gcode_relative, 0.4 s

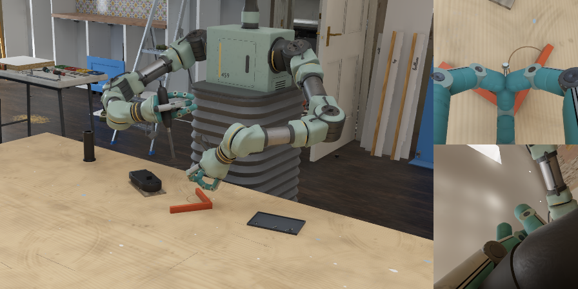R 459 76 305, -34 90 25, -94 -32 -12, 25, tips 0 27 135, 13 13 155, -15 7 153. L 501 152 85, -10 -70 -71, -82 -35 46, 0, tips 0 8 131, 7 -4 131, -6 -4 132. Base. Camera 1760 1157 689, -77 -57 -29, -60 80 3

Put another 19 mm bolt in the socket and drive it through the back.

T1 G91 G1 X-3.6 Y14.3 Z-15.5 A-1.5 B-0.7 C2.2 S30.4
T1 M100 (index) 2.1 0.6 1.0
T1 M100 (middle) 0.6 0.1 0.5
T2 G91 G1 X-6.4 Y-46.7 Z6.2 A-1.0 B-1.6 C-2.2 S0.0
